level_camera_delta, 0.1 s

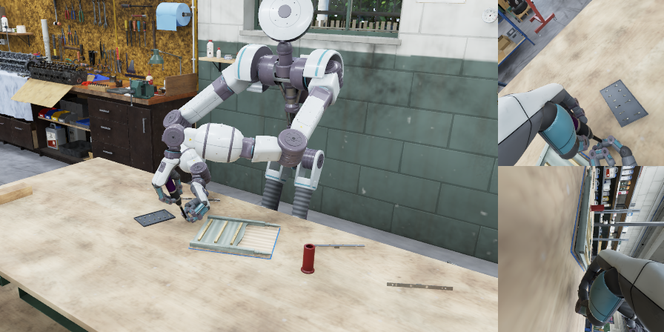R -238 827 1669, -58 55 -61, 67 -10 -73, 0, tips 24 50 133, 28 66 135, 9 54 84. L -280 701 1632, 34 89 30, 65 -45 61, 23, tips 19 -31 152, 33 -74 154, 7 -75 154. Base. Camera 1608, 1 33 94, 100 -3 0

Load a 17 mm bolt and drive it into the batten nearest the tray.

R500500500t499501499i501498498m500500500 L501499500500500500485t503466489i498518493m501522488 B500500500
